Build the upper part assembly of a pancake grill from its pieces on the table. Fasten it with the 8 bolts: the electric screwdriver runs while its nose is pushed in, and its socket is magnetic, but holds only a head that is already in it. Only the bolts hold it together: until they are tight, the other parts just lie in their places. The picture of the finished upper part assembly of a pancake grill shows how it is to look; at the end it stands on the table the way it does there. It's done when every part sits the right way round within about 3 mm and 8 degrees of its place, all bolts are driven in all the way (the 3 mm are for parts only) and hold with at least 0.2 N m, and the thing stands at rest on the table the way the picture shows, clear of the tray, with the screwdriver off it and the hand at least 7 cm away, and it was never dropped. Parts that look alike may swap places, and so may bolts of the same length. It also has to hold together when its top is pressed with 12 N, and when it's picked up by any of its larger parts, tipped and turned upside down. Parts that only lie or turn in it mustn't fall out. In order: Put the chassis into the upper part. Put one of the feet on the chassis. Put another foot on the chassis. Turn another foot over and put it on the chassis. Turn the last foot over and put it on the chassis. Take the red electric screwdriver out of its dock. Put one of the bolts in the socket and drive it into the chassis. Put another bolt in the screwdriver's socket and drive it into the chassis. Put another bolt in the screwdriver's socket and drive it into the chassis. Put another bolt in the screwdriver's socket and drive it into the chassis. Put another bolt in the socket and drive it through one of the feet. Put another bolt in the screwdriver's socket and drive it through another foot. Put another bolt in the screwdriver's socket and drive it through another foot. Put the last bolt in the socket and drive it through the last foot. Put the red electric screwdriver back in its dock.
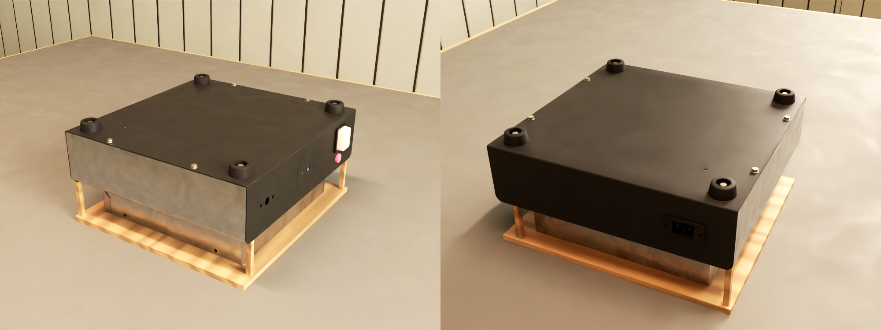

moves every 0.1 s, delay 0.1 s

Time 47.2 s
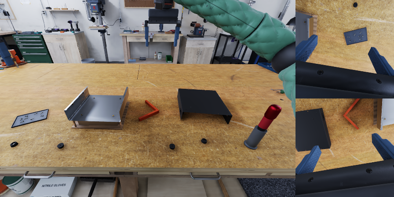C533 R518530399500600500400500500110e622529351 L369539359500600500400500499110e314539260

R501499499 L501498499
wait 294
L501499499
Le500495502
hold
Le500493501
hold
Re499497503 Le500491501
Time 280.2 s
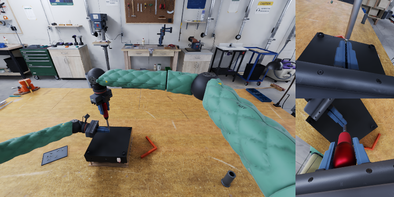C533 R441621397500600500550500587034e565562366 L441660397599517501501499400002e333607289

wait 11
L501497499
L502495499
L503494499
hold
hold
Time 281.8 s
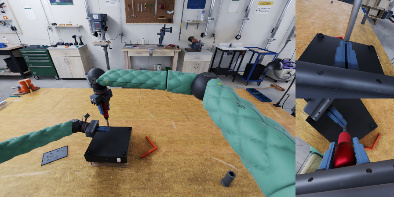C533 R441621397500600500550500587034e565562366 L442659397599517501501499400002e333606289

hold
hold
L501497499e506509504
hold
hold
hold
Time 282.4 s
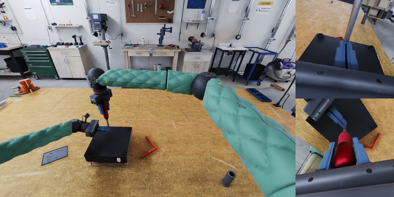C533 R441621397500600500550500587034e565562366 L442659397599517501501499400002e333607289

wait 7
R501499498500497500500
R501499498500489500500
R501499499500482501500
R501498499500479501500
R501499499500479500500
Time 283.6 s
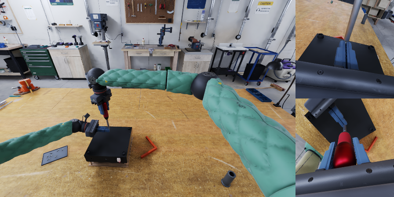C533 R441621397500600500537500593034e565562366 L442659397599517501501499400001e333607289

R500499498500480500500
R500499498500479501500
R501498499500479501500
R501498499500480501500
R501499499500480501500 L502498499
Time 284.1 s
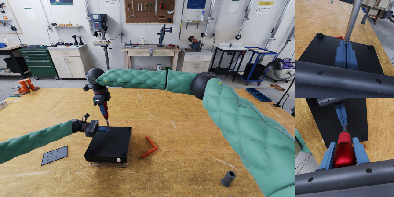C533 R441621397501600500498500600034e565562366 L442659397599517501501499400001e333607289

R501499499500479501500
R500498499500479501500
R500498498500479501500
R500498498500480501500
R501498498500480501500
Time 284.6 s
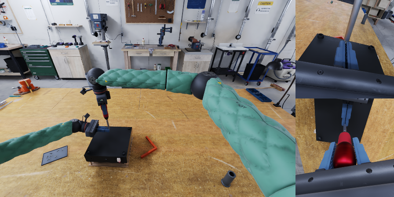C533 R441621397501600500461500592034e564562366 L442659397599517501501499400002e333607289

R501498499500479501500
R501498499500483501500
R500497499500491501500 L501498499
hold
hold
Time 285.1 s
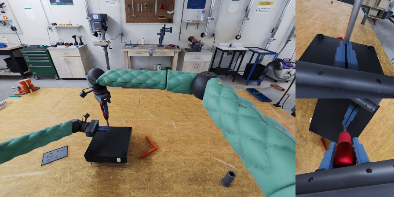C533 R441621397501600500434500575034e565562366 L442658397599517501501499400002e333607289

L502497498
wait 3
L501497499
hold
hold
R501499498
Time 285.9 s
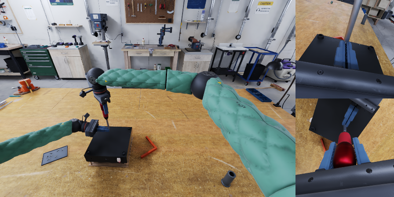C533 R441620397501600500434500575034e564561366 L442658397599517501501499400002e333607289

hold
hold
hold
hold
hold
hold
L502498499
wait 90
L501498499500500500515
L501498499500500500509
hold
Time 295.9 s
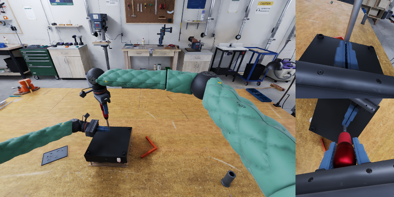C533 R441621397501600500434500575034e565561366 L442658397599517501501499400002e333607289

hold
hold
hold
R501496499
R501493499 L495497499
R501490499 L487497499499500502500
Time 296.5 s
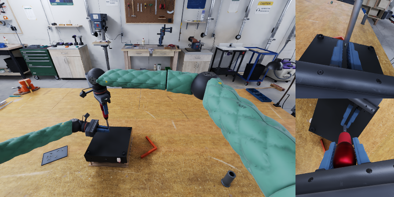C533 R441621397500600500434500575034e565562366 L442658397599517501501499400011e333607289

R501487498 L475498498496499505500
R503487498 L466501497493498509500
R510489501 L457505496491497513500
R517492504500499500500 L451510496488496516500e491477497
R525497506 L449514495485494520500
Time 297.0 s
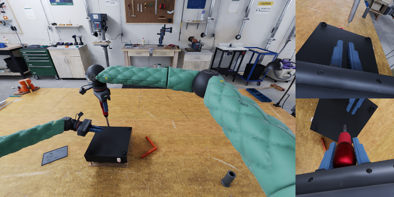C533 R443616397500600501434499575034e567559366 L427659396596528501504490401011e329600284

R530502508500498500500 L450516495482492524500
R532505509 L449517494482489526500
R532505508500498500500 L447518494484488526500
R531506508 L445518493486488524500
R529508508500498500500 L447517493487487522500e498486502
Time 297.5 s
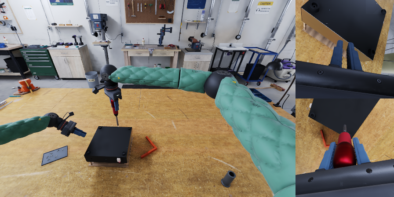C533 R457618402500600500432499573034e580560365 L398669393576565501530467410011e322585279

R528511507 L447518493488486522500
R528513507500498500500 L446518493489485523503
R524516506 L446520493490483525500
R519520504500499500500 L448520494492480527497
R511520501 L451522494494480526500
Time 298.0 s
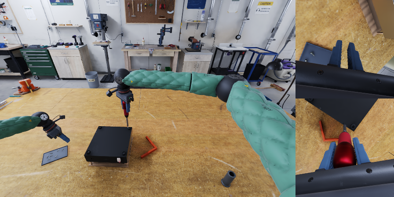C533 R471626406500600500430500571034e592564363 L369680390543590500566469431014e319578276

R505517500500499500500 L454524493495482524500
R502512499 L461529493497485520500e507505516
R501509499 L470533495499487517500
R501504499 L485529498500492511500
L496523499500496506500
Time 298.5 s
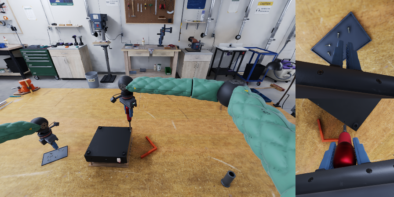C533 R474636407500600500429500570034e593569363 L346695387505600501591496458008e320578277

L501512499
L502503498
hold
hold
hold
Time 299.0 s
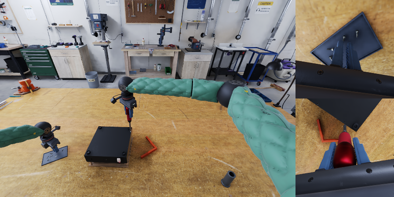C533 R474636407500600500429500570034e593570363 L345702387500600500592501461008e321580279

hold
hold
hold
hold
hold
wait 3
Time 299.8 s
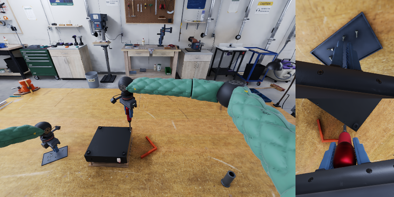C533 R474636407500600500429500570034e593570363 L345702387500600500592501461008e321580280

hold
hold
hold
hold
hold
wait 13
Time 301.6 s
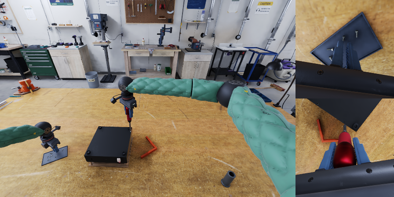C533 R474636407500600500429500570034e593570363 L345702387500600500592500461008e321580280

hold
hold
hold
hold
hold
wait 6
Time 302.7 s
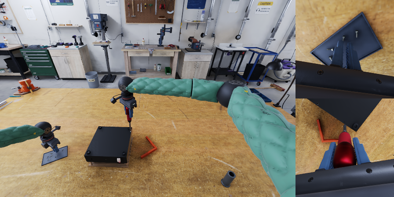C533 R474636407500600500429500570034e593570363 L345702387500600500592500461008e321580280

R500498498
R498501496
R498503495
R499505496
R500503498
hold
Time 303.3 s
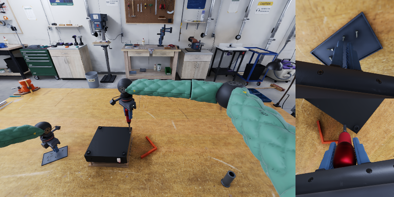C533 R473639406500600500429500570034e593571363 L345702387500600500592500461008e321580280

hold
hold
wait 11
R501498498
R501499498
R501501498
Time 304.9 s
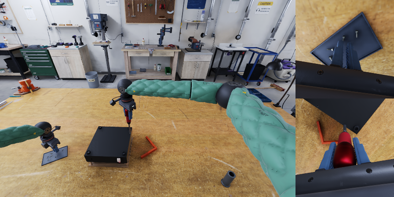C533 R473639406500600500429500570034e592571363 L345702387500600500592500461008e321580280

R501502499
R501502499
R501502499
R501503498
R501503498
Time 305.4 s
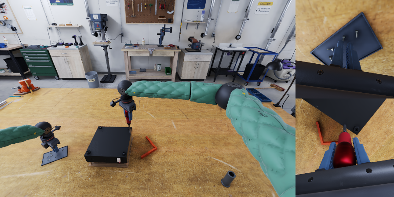C533 R473641406500600500429500570034e592572363 L345702387500600500592500461008e321580280

R501503499
R501498499
hold
hold
hold
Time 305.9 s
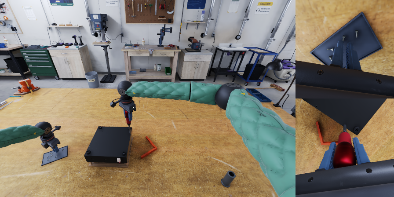C533 R473642406500600500429500570034e592573363 L345702387500600500592500461008e321580280

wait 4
R501499499
R501501499
R501502499
R501503499
R501503499
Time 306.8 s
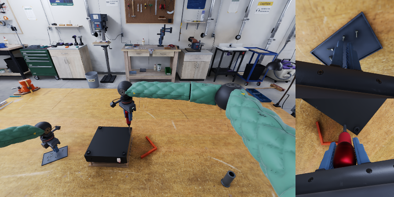C533 R473642406500600500429500570034e592573363 L345702387500600501592501461008e321580280

R501503499
hold
hold
hold
R501502498
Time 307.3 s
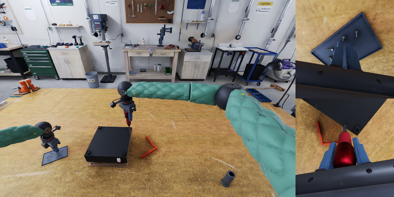C533 R472643406500600500429500570034e592573363 L345702387500600500592500461008e321580280

hold
R501503499
hold
hold
hold
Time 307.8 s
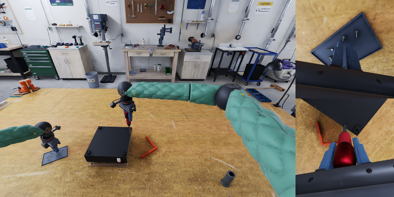C533 R472643406500600500429500570034e592574363 L345702387500600501592501461008e321580280

hold
hold
hold
hold
hold
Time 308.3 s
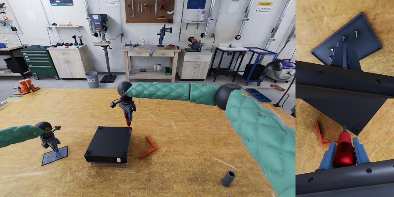C533 R472643406500600500429500570034e592574363 L345702387500600500592500461008e321580280

R501503499
hold
hold
hold
hold
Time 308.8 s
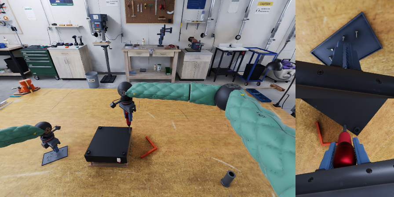C533 R472643406500600500429500570034e592574363 L345702387500600501592501461008e321580280

hold
hold
hold
R501503498
hold
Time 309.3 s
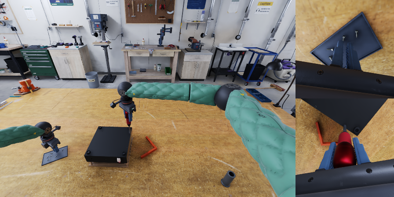C533 R472643406500600500429500570034e592574363 L345702387500600500592500461008e321580280

hold
R502502499500500501500
hold
R501502499
hold
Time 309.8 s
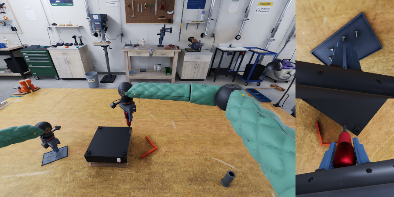C533 R473644406499600500429499570034e592574363 L345702387500600500592501461008e321580280

hold
hold
R501502498
hold
R501502499
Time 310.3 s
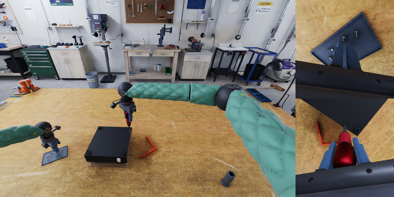C533 R473644406500600500429500570034e592574363 L345702387500600500592500461008e321580280

R501503499
hold
hold
hold
hold
